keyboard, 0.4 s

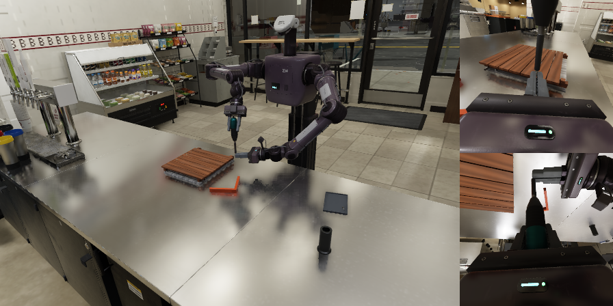R -12 507 1398, -17 82 -55, 96 -1 -29, 36. L 2 663 1407, -95 13 30, 30 0 95, 1. Base. Camera 751, -2 42 91, 100 6 0

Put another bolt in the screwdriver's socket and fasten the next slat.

R> d1 f2 x10 L> x1
